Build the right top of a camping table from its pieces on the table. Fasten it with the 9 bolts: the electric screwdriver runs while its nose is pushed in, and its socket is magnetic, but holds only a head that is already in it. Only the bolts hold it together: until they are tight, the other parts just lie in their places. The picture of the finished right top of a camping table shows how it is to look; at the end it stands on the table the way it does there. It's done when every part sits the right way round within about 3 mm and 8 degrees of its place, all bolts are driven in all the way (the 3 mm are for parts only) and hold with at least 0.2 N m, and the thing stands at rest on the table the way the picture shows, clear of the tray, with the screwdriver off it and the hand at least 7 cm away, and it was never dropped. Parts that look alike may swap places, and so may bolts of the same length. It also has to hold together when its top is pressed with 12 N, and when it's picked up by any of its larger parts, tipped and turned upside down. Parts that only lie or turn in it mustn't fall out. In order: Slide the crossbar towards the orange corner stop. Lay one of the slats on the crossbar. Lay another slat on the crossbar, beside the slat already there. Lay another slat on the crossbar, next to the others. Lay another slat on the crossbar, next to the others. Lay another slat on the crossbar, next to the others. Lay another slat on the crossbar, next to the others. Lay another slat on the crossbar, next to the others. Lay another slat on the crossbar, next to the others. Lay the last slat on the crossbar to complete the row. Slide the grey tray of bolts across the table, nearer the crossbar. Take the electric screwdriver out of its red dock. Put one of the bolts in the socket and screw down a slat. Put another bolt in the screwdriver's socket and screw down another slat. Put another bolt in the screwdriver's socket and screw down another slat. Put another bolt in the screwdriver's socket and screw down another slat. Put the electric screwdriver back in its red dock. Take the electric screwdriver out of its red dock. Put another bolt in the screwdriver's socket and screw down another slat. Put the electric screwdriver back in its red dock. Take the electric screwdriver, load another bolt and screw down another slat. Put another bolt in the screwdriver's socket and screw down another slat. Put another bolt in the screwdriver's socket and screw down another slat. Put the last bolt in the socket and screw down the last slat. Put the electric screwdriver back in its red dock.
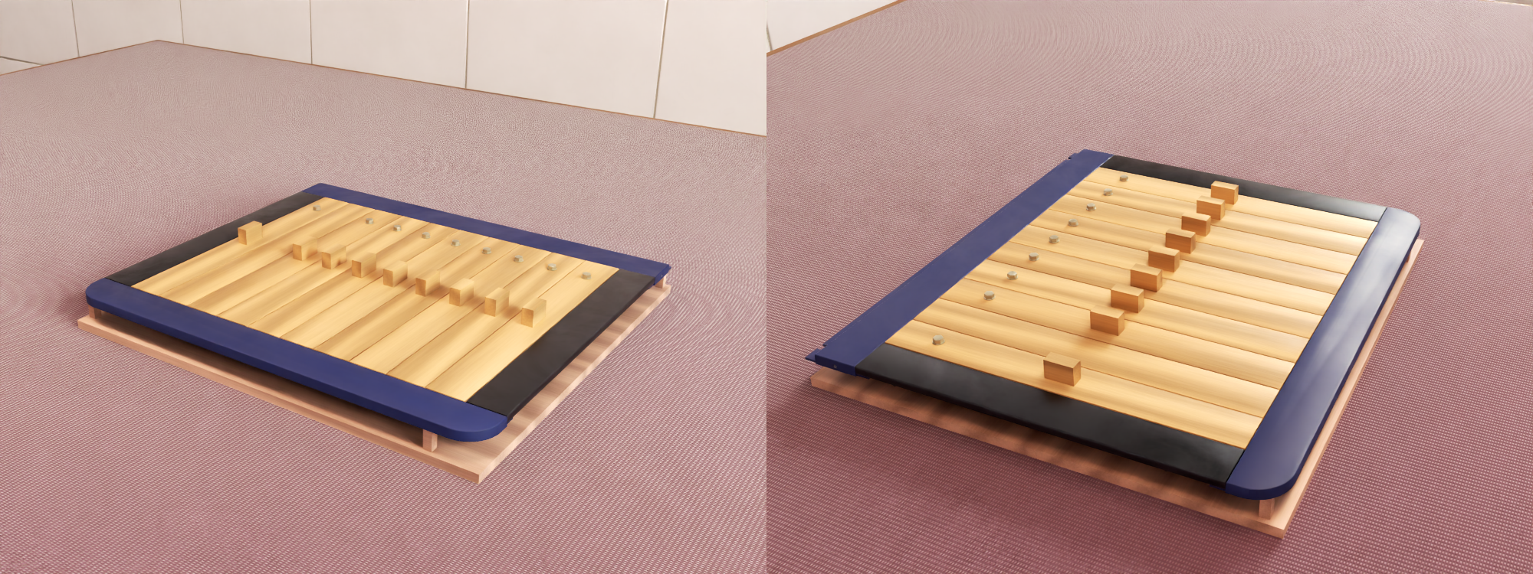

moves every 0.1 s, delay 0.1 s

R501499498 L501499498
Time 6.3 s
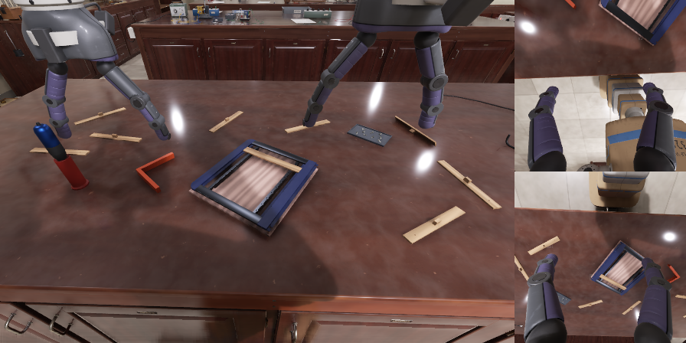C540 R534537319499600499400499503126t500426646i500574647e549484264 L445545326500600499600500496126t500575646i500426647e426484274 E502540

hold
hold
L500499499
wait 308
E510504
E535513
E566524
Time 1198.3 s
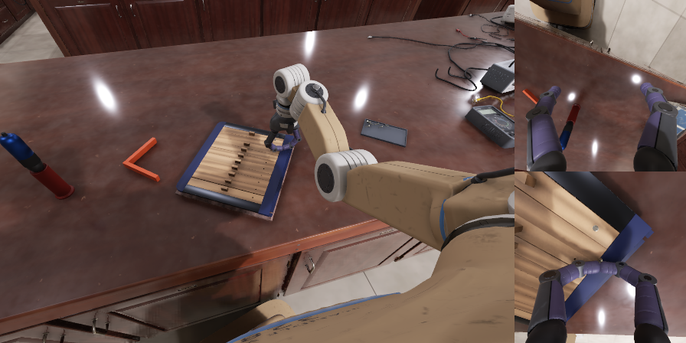C550 R520633382500600501596500527000t500493629i500505629e541588319 L372574276500600501421500439124t500571646i500430646e382497221 E472550

Rt500502499
hold
Ri500497498
R501498499
Rt500502500
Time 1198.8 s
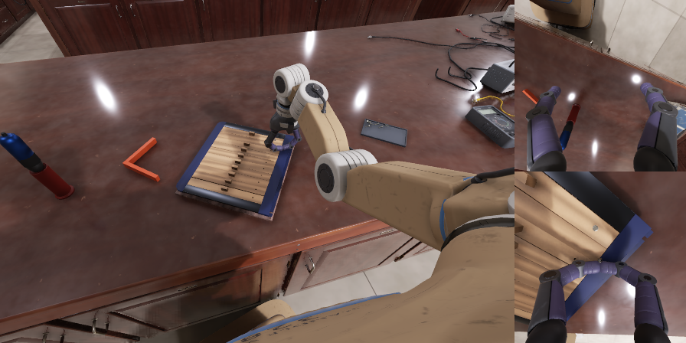C550 R520633382500600501596500527000t500493629i500505629e541588319 L372574276500600501421500439124t500571646i500430646e382497221 E472550

R500498499
Ri500496498
R500498498
hold
R501498499t500502499
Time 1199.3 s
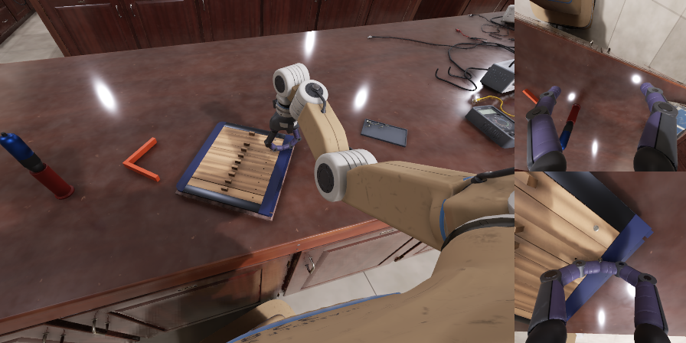C550 R520632382500600501596500527000t500493629i500505630e541588319 L372574276500600501421500439124t500571646i500430646e382497221 E472550

Ri500495497
R501498499
R501498499
R501498499
R501497499
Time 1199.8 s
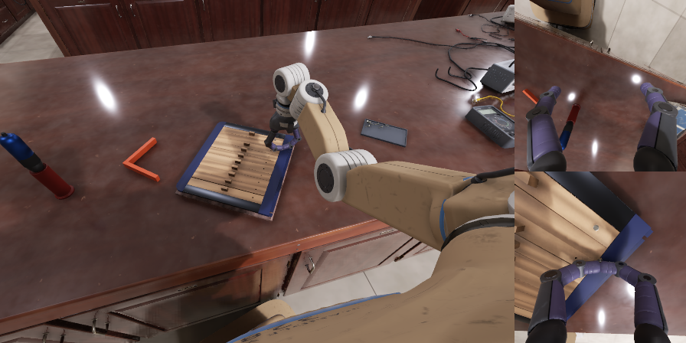C550 R520632382500600501596500527000t500493629i500505630e541588319 L372574276500600501421500439124t500571646i500430646e382497221 E472550

R501496499
R501494499
R501493499
R501493499
R501493499
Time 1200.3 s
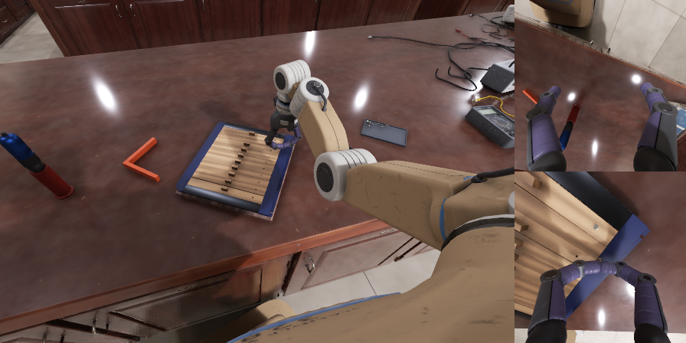C550 R520630382500600501596500527000t500493629i500505630e541588319 L372574276500600501421500439124t500571646i500430646e382497221 E472550

R500494499
R500496499
hold
hold
R501498499
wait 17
Rt500502500
hold
hold
Ri500495496
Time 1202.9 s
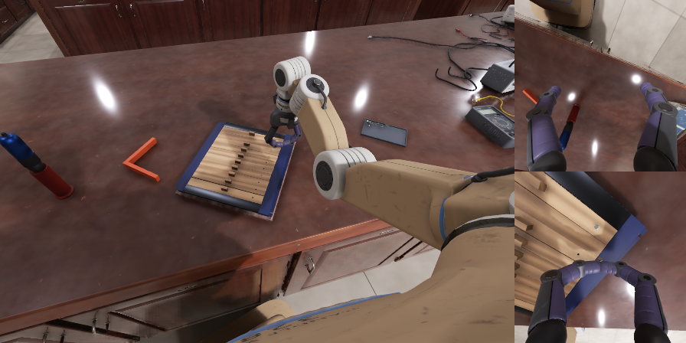C550 R520629382500600501596500527000t500494630i500505630e541587319 L372574276500600501421500439124t500571646i500430646e382497221 E472550

hold
hold
hold
hold
hold
hold
hold
Ri500494496
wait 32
Rt500501500
hold
hold
hold
hold
hold
hold
hold
hold
hold
hold
hold
hold
hold
hold
hold
hold
hold
hold
hold
hold
hold
hold
hold
hold
hold
hold
hold
hold
hold
hold
R501496499
R501493499
R501488499
R501483498
R501483499
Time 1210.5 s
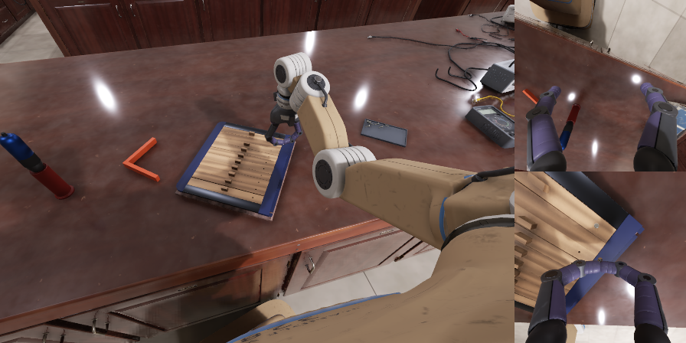C550 R520624382500600501596500527000t500494630i500505630e540586320 L372574276500600501421500439124t500571646i500430646e382497221 E472550

R500487499
R500491499
hold
hold
hold
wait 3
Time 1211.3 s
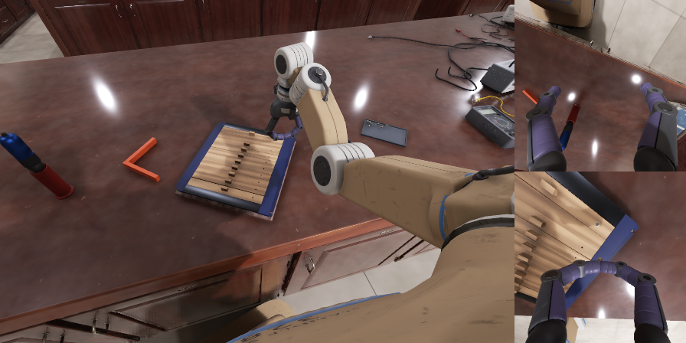C550 R520621382500600501596500527000t500494630i500505630e539585321 L372574276500600501421500439124t500571646i500430646e382497221 E472550

B498493500
B495480500
B492466501
B489455501
B488449501
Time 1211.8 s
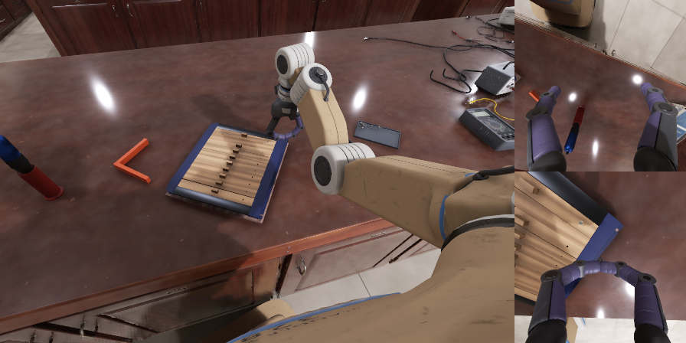C550 R521621382500600501596499527000t500494630i500505630e538585320 L373574276500600501421500439124t500571646i500430646e381497221 E472550

B489453501
B491462501
B494478501
hold
hold
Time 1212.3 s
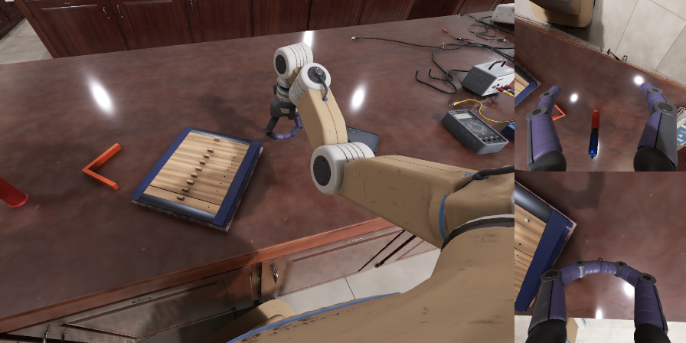C550 R519621381500600501596500527000t500494630i500505630e537585320 L372573276499600501421500439124t500571646i500430646e380498220 E472550

hold
hold
hold
R502499499
hold
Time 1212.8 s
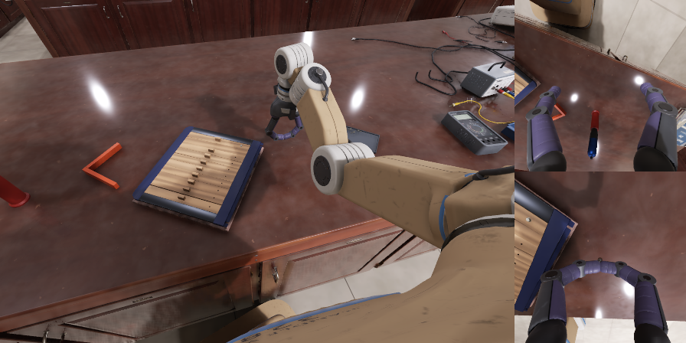C550 R520621382500600501596500527000t500494630i500505630e539585321 L372574276500600501421500439124t500571646i500430646e382497221 E472550

hold
hold
hold
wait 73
E503500
E520500
